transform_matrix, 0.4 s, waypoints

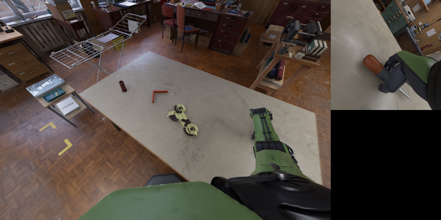R 339 -640 777, -26 9 -96, -39 -92 2, 51, tips 15 15 124, 24 80 125, 6 81 125, -10 41 66. Base. Head -5 54. Camera 123 -7 1475, 59 -5 -81, -9 -100 0
matrix: 0.883 -0.388 -0.263 0.339 -0.378 -0.921 0.093 -0.640 -0.278 0.017 -0.960 0.777; gripper: 0.051; thumb: 0.015 0.015 0.124; index: 0.024 0.080 0.125; middle: 0.006 0.081 0.125; ring: -0.010 0.041 0.066
base: 0.000 0.000 0.000
head: -0.086 0.941

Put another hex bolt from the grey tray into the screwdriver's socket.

matrix: 0.877 -0.396 -0.270 0.339 -0.385 -0.918 0.096 -0.640 -0.286 0.020 -0.958 0.787; gripper: 0.052; thumb: 0.015 0.014 0.124; middle: 0.006 0.080 0.125
